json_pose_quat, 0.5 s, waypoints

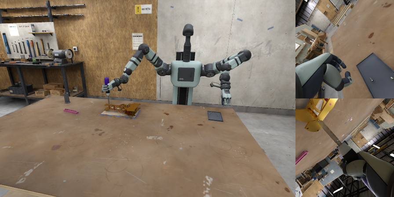R 495 -652 183, 20 -97 -14, 97 22 -12, 0, tips 30 53 86, 17 30 59, 5 29 58, -8 26 55. L 493 240 97, 0 0 -100, -100 -4 0, 5, tips 14 -27 91, 15 -52 92, 6 -37 63, -8 -34 55. Base. Camera 1588 -126 526, -93 -14 -34, -15 99 0
{"right": {"position": [0.495, -0.652, 0.183], "rotation": [0.481, 0.441, 0.614, -0.445], "gripper": 0.000, "thumb": [0.030, 0.053, 0.086], "index": [0.017, 0.030, 0.059], "middle": [0.005, 0.029, 0.058], "ring": [-0.008, 0.026, 0.055]}, "left": {"position": [0.493, 0.240, 0.097], "rotation": [0.001, -0.720, 0.694, -0.001], "gripper": 0.005, "thumb": [0.014, -0.027, 0.091], "index": [0.015, -0.052, 0.092], "middle": [0.006, -0.037, 0.063], "ring": [-0.008, -0.034, 0.055]}, "base": [0.000, 0.000, 0.000]}

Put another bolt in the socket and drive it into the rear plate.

{"right": {"position": [0.496, -0.652, 0.177], "rotation": [0.480, 0.440, 0.615, -0.445], "thumb": [0.029, 0.056, 0.086], "index": [0.018, 0.038, 0.048], "middle": [0.005, 0.037, 0.048], "ring": [-0.008, 0.035, 0.044]}, "left": {"position": [0.493, 0.239, 0.097], "rotation": [0.001, -0.720, 0.694, 0.000], "gripper": 0.006, "thumb": [0.015, -0.026, 0.091], "index": [0.015, -0.053, 0.092]}}
